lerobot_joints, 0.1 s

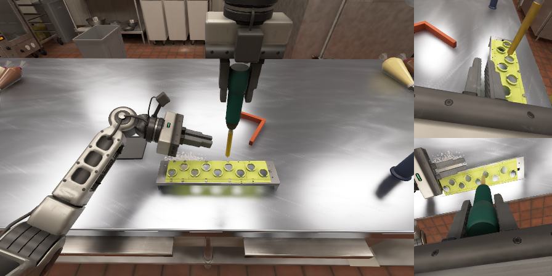R joints 107 23 -83 96 -74 101 -104, 412 -52 264, 3 1 -100, 0 -100 -1, 34. L joints 29 19 -25 90 -87 74 -63, 458 0 93, 0 -95 -31, -100 0 0, 7. Torso joints 326. Base. Head 0 45. Camera 121 0 442, 71 0 -71, 0 -100 0
{"right_j1.pos": 107.4, "right_j2.pos": 23.1, "right_j3.pos": -82.7, "right_j4.pos": 96.0, "right_j5.pos": -73.7, "right_j6.pos": 101.1, "right_j7.pos": -104.5, "right_grip.pos": 31, "left_j1.pos": 29.1, "left_j2.pos": 18.7, "left_j3.pos": -25.2, "left_j4.pos": 90.5, "left_j5.pos": -87.0, "left_j6.pos": 73.6, "left_j7.pos": -62.8, "left_grip.pos": 7, "t1.pos": 326.1, "forward.pos": 0.0, "left.pos": 0.0, "turn_left.pos": 0.0, "pan.pos": 0.1, "tilt.pos": 44.9}

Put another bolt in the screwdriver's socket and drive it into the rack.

{"right_j1.pos": 106.5, "right_j2.pos": 29.1, "right_j3.pos": -82.2, "right_j4.pos": 105.8, "right_j5.pos": -72.5, "right_j6.pos": 100.4, "right_j7.pos": -100.7, "right_grip.pos": 22, "left_j1.pos": 31.2, "left_j2.pos": 17.1, "left_j3.pos": -31.3, "left_j4.pos": 96.2, "left_j5.pos": -97.7, "left_j6.pos": 73.0, "left_j7.pos": -51.8, "left_grip.pos": 8, "t1.pos": 325.6, "forward.pos": 0.1, "left.pos": 0.0, "turn_left.pos": 0.0, "pan.pos": 0.1, "tilt.pos": 44.9}
